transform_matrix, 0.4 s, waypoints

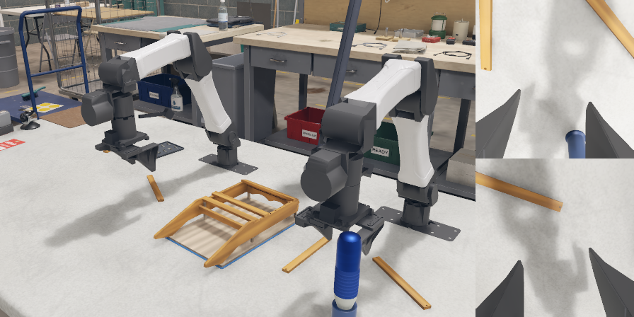R 398 -293 118, -2 0 -100, 0 100 0, 75. L 397 293 109, 0 -3 -100, 1 100 -3, 75. Camera 1151 657 618, -71 -59 -38, -64 77 -2
right matrix: -1.000 0.002 -0.019 0.398 0.002 1.000 0.002 -0.293 0.019 0.002 -1.000 0.118; gripper: 0.075
left matrix: -1.000 0.008 0.003 0.397 0.008 1.000 -0.026 0.293 -0.003 -0.026 -1.000 0.109; gripper: 0.075

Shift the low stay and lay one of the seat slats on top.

right matrix: -0.997 -0.070 -0.013 0.399 -0.070 0.998 0.004 -0.284 0.012 0.004 -1.000 0.117; gripper: 0.065
left matrix: -1.000 0.008 0.003 0.394 0.008 1.000 -0.026 0.285 -0.003 -0.026 -1.000 0.103; gripper: 0.065
